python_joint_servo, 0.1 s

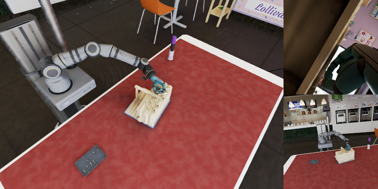R joints -72 75 -48 52 -39 42 26, 590 361 160, 61 -72 -34, 77 64 0, 0, tips 15 33 90, 16 44 91, 6 37 58. Torso joints 516. Base. Camera 921 -177 946, -41 46 -79, 74 67 1
arm.servo_j([-1.261, 1.304, -0.838, 0.915, -0.673, 0.738, 0.452])
arm.gripper.move(0.000)
arm.move_thumb(0.015, 0.033, 0.090)
arm.move_index(0.016, 0.044, 0.091)
arm.move_middle(0.006, 0.037, 0.058)
torso.move(0.516)
base.move(0.000, 0.000, 0.000)

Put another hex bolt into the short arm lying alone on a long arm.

arm.servo_j([-1.262, 1.309, -0.839, 0.915, -0.673, 0.738, 0.457])
arm.move_thumb(0.016, 0.035, 0.089)
arm.move_index(0.016, 0.043, 0.091)
